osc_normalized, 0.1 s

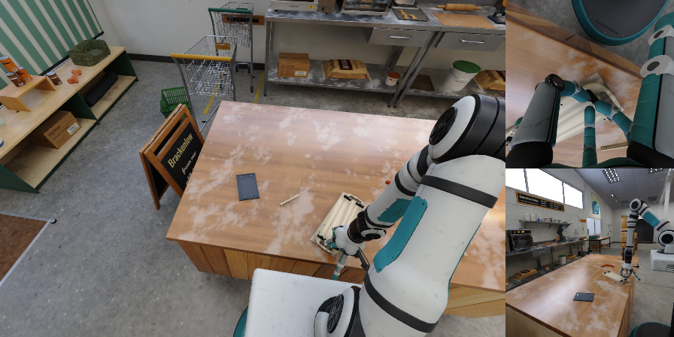R 358 -88 35, 6 8 -99, 50 86 10, 17, tips 0 -16 132, 113 -37 129, 10 13 133, -10 13 133, -112 -36 130. Base. Camera 17 197 900, 61 9 -78, 15 -99 0

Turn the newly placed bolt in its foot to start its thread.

[-0.001, -0.005, -0.004, 0.000, 0.000, 0.000, 0.79, 0.000, 0.000, 0.000, 0.000, 0.000, 0.000, 0.000, 0.000, 0.000, 0.000, 0.000, 0.000, 0.000, 0.000, 0.000, 0.000, 0.000, 0.000]
